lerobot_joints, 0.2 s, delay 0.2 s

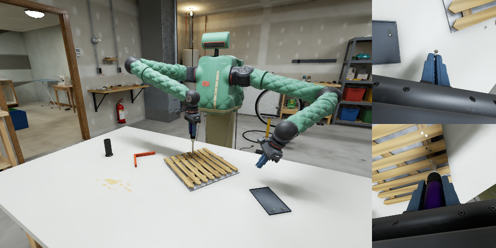R joints 100 19 -111 109 -86 70 -58, 650 92 164, -1 1 -100, -56 -83 0, 30. L joints 57 73 -70 101 -79 70 -40, 696 478 85, 0 -41 -91, -88 -43 19, 2. Torso joints 675. Base. Camera 1536 539 539, -83 -46 -31, -48 88 0
{"right_j1.pos": 100.4, "right_j2.pos": 18.6, "right_j3.pos": -111.2, "right_j4.pos": 108.8, "right_j5.pos": -85.6, "right_j6.pos": 69.5, "right_j7.pos": -58.3, "right_grip.pos": 27, "left_j1.pos": 56.8, "left_j2.pos": 73.5, "left_j3.pos": -69.6, "left_j4.pos": 101.4, "left_j5.pos": -78.8, "left_j6.pos": 69.7, "left_j7.pos": -40.3, "left_grip.pos": 2, "t1.pos": 674.7, "forward.pos": 0.0, "left.pos": 0.0, "turn_left.pos": 0.0}

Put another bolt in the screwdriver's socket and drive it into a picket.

{"right_j1.pos": 100.2, "right_j2.pos": 18.7, "right_j3.pos": -111.3, "right_j4.pos": 108.7, "right_j5.pos": -85.9, "right_j6.pos": 69.2, "right_j7.pos": -58.3, "right_grip.pos": 18, "left_j1.pos": 44.0, "left_j2.pos": 79.6, "left_j3.pos": -64.5, "left_j4.pos": 107.3, "left_j5.pos": -46.8, "left_j6.pos": 57.7, "left_j7.pos": -72.6, "left_grip.pos": 4, "t1.pos": 674.3, "forward.pos": 0.0, "left.pos": 0.0, "turn_left.pos": 0.0}
